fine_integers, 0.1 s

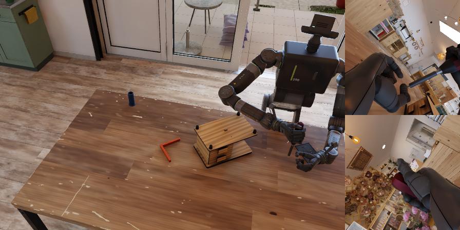R 549 -10 1123, 6 95 30, 98 -11 14, 0, tips 65 97 78, 21 36 83, 6 30 71, -11 29 67, -27 40 74. L 560 -27 935, 0 -99 16, -100 -1 -4, 5, tips 17 -32 106, 18 -62 108, 6 -43 74, -10 -40 66, -21 -39 59. Base. Camera 1574 -375 2065, -70 -20 -69, -27 96 -1
54879,-977,112294,-9635,-10545,-15118,0,6485,9676,7769,2102,3613,8307,567,3008,7128,-1068,2885,6677,-2750,4041,7363,56004,-2738,93472,10751,-11229,13145,508,1744,-3249,10631,1807,-6206,10810,650,-4309,7390,-978,-4020,6562,-2104,-3917,5914,0,0,0

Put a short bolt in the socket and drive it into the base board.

54835,-1261,112652,-9751,-10581,-15154,0,6436,9516,8031,2104,3428,7726,551,3154,6497,-1090,3006,6207,-2740,4028,7138,55903,-3209,93619,10774,-11420,12914,467,1715,-3333,10618,1807,-6184,10808,648,-4317,7409,-983,-4073,6526,-2118,-3955,5869,6,-5,-1
